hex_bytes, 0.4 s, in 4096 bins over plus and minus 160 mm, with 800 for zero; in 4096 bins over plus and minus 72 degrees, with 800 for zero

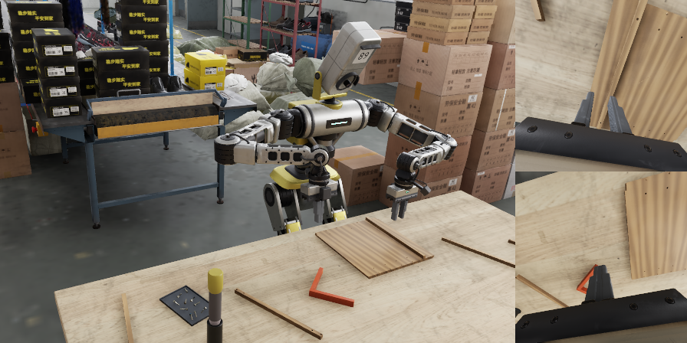R 231 746 1378, 7 99 -13, 88 0 48, 0. L 544 814 1548, 0 100 0, -86 0 -52, 26. Base. Camera 897, 2 39 92, 100 -5 0

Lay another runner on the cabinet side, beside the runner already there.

800800800800800800FFFB4353B7328017FD758B43800800800
